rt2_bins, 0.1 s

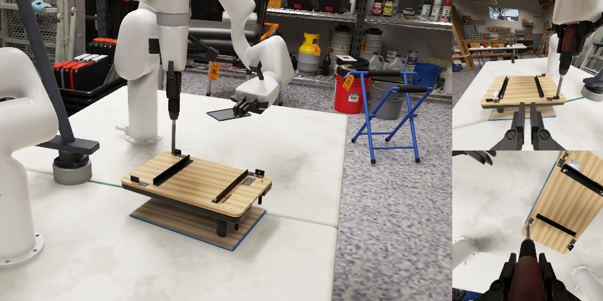R 272 47 280, 2 2 -100, 26 -97 -1, 33. L 419 172 203, -26 -95 -18, -97 26 0, 8. Camera 670 -1010 610, -22 89 -40, 96 26 5

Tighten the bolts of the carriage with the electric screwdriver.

0 128 128 128 128 128 128 255 128 128 128 128 128 128 229
